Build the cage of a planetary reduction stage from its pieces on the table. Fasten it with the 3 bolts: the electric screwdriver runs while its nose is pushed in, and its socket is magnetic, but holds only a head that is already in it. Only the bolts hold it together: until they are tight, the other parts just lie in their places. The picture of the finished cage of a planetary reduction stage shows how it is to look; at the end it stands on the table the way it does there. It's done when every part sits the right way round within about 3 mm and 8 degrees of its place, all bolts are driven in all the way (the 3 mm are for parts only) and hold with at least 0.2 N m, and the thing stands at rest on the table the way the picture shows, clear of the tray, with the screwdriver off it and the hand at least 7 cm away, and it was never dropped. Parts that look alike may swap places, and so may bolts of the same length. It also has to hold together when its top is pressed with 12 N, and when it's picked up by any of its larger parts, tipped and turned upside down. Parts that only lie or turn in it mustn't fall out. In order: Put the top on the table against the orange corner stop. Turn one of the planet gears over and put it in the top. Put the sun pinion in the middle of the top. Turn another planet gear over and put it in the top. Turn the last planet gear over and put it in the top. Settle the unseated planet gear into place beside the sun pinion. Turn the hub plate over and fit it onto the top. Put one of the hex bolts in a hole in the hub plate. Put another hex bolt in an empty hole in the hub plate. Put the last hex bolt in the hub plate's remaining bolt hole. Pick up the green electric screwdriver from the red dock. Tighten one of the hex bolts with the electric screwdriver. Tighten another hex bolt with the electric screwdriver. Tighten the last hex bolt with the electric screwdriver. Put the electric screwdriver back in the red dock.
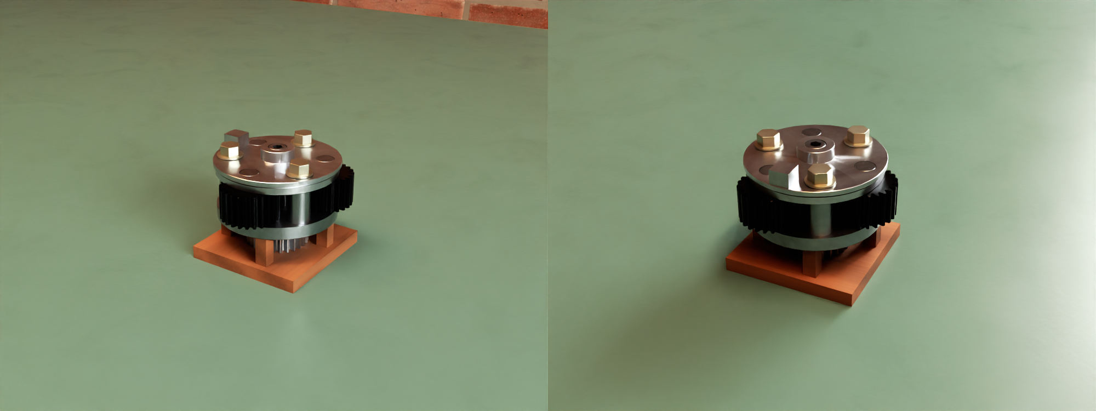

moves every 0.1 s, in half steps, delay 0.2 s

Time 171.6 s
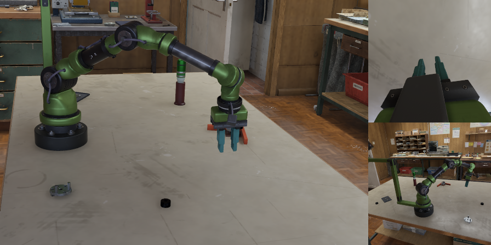C520 R535643577505599515598493516033e464567598

R444500407506522502500
R440502411508522502505
R434502415508522502500
R428498419506524504500e481500477
R425496423506524504500e490500490
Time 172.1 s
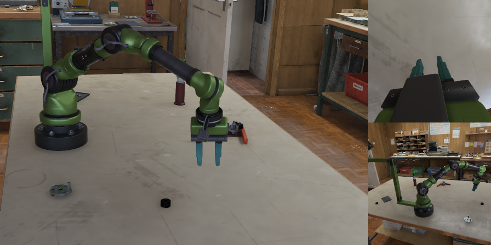C520 R520643552506598520600495495038e456567586

R427498429506522504504e491504488
R429508435506520504500e491510482
R436522447506518502500e495516482
R452536460504514502500
R469544475502508502500e508522490
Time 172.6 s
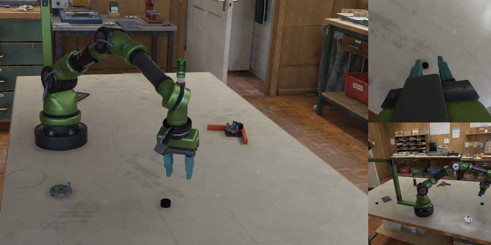C520 R501644533508597524597499474042e452568581

R486538489
R496526500
hold
hold
hold
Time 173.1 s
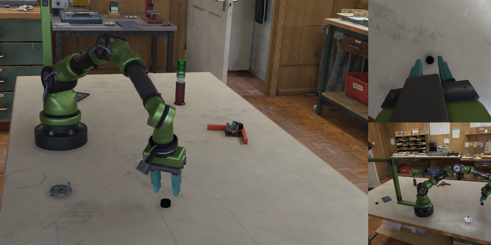C520 R495653528508596525595500469042e453573578

R500500500
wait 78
R500500500500502500500
R500502500502506498500
R500504500504510494500
R500504500507518488500e494496498
R502504500509526484500
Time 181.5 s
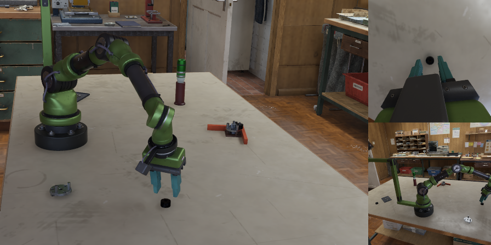C520 R495653528510596526594499467042e453573578

R502506500513532479500e496496500
R502508500519534475500e500502498
R500508500521536475500e500506496
R500506500521536475500e500508494
R500506500523534475500e502514492
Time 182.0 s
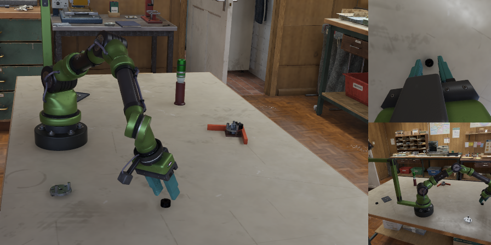C520 R495655528534589531581489442042e452571577

R500506500525532477500e504520490
R500504500527532479500e506524490
R502502498529530483500e508526492
R500502500527526487500
R500502500520520491500e504520492
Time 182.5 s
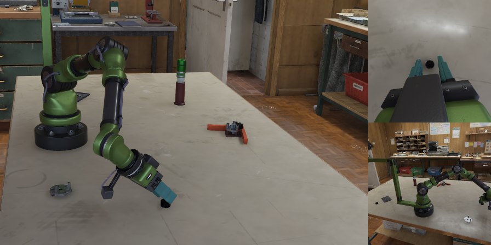C520 R495656528562571534556491418042e453575576

R500504500514512495500
R502508500508506496500e510518500
R504512500
R508514502
R506510502
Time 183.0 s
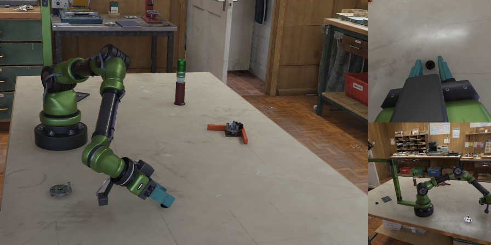C520 R496657528571561535544500410042e454581574

R502506502
hold
R500500500500500500497
R500500500
hold
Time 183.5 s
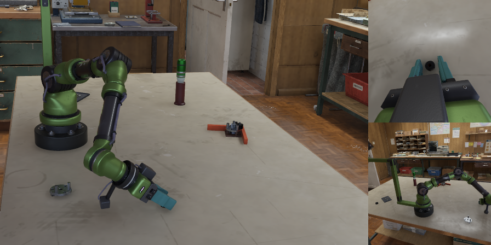C520 R496659528571561535544500410042e455582574

R500500500500500500497
hold
R500500500500500500497
hold
R500500500500500500497
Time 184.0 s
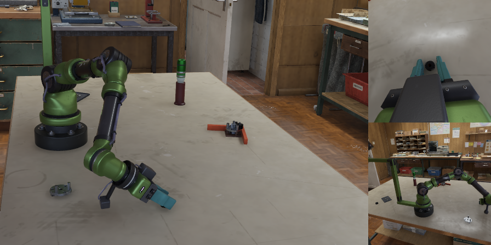C520 R497659528571561535544500410032e455582574

hold
R500500500500500500497
hold
R500500500500500500497
hold
